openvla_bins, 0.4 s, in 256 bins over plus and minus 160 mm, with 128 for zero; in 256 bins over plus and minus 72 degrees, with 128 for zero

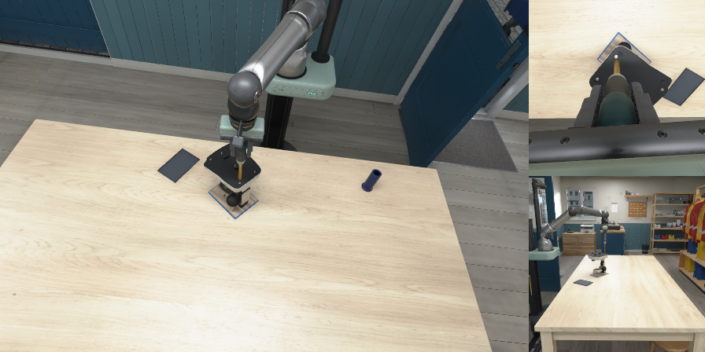R -66 -69 859, -10 56 82, -100 -6 -8, 34. Base. Camera 1788, 9 -57 -82

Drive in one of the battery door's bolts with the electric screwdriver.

118 90 151 127 128 128 56 128 128 128
